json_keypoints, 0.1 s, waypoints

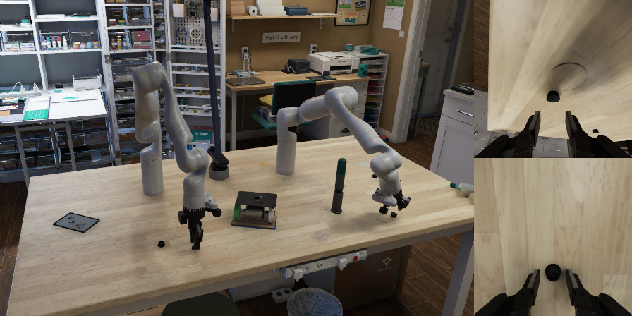R 542 -267 35, 0 -1 -100, 100 0 0, 40. L 609 538 65, -31 52 -79, -86 -52 -1, 38. Camera 1773 -578 891, -86 33 -39, 35 94 1
{"right": {"points": [541.8, -265.8, 154.8, 512.1, -266.6, 34.7, 572.4, -266.7, 34.9]}, "left": {"points": [646.4, 475.4, 160.1, 584.3, 523.5, 65.0, 633.7, 553.3, 65.3]}}

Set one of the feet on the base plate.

{"right": {"points": [541.9, -266.9, 146.8, 512.1, -266.7, 26.7, 572.3, -266.7, 26.8]}, "left": {"points": [645.0, 475.8, 161.2, 583.4, 523.5, 65.5, 633.0, 553.0, 65.7]}}
